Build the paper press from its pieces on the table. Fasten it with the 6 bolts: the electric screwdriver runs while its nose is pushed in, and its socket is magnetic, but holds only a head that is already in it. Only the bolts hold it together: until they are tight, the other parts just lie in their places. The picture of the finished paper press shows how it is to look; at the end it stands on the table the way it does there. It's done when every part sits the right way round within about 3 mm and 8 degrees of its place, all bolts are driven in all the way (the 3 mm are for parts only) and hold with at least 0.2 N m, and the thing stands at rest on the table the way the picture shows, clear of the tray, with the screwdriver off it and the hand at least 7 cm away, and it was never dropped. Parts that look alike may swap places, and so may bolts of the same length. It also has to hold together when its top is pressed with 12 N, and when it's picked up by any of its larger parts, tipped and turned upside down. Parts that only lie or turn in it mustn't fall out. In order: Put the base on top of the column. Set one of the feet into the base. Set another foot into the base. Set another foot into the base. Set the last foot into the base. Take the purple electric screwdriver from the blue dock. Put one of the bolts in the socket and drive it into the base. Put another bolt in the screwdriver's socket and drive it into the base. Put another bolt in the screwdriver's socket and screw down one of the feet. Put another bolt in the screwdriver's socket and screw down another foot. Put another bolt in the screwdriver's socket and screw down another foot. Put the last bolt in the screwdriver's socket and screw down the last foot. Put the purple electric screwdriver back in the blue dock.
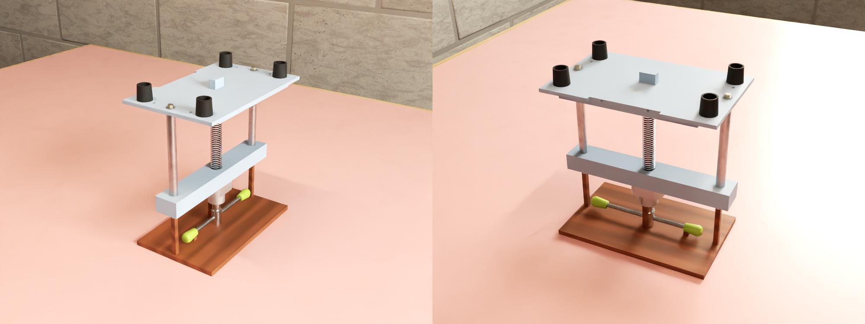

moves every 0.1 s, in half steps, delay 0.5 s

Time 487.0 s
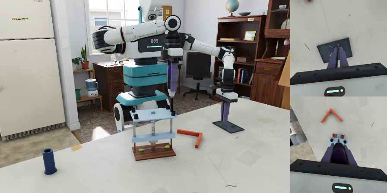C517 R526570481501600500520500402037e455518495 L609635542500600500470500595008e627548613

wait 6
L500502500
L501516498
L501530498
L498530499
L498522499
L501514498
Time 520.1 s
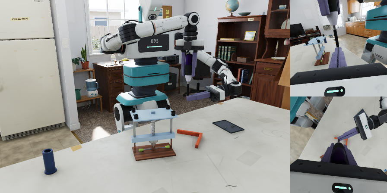C517 R551565526500600501593500464037e482512504 L551595525402514484484499599002e618568610

hold
hold
hold
hold
hold
hold
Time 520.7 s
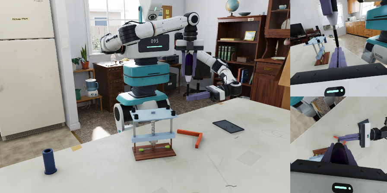C517 R551565525500600501599500485037e482513504 L551595525402514484484500599002e618568610

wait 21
R500500500500508500500
R500500500500528500500
R500500500500546500500
R499500502500554500500
R499500502500554500500
R499500502500552500500
R500500500500554500500
R500500500500554500500
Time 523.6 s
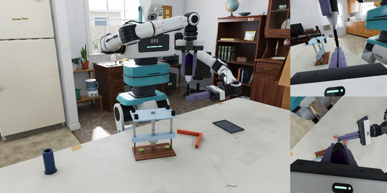C517 R551565526500600501594501466037e482512504 L552595525402514484484500599002e618568610

R500500500498554499500
R502500501498552499500
R502500501500552500500
R499500502500554500500
R499500502501546498500
